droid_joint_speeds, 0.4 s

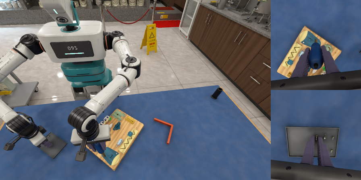R joints 69 40 -87 90 -106 80 94, 484 -211 15, 0 0 -100, -69 -73 1, 10. L joints 93 13 -90 53 -88 92 40, 600 118 183, 0 0 -100, 1 -100 0, 32. Torso joints 353. Base. Camera 801 238 768, -67 12 -73, 15 99 2

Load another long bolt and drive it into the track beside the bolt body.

[0.00, 0.00, 0.00, -0.01, 0.00, 0.00, -0.01, 0.95, 0.00, 0.00, 0.00, 0.00, 0.00, 0.00, 0.00, 0.82, 0.000, 0.000, 0.000, 0.000]
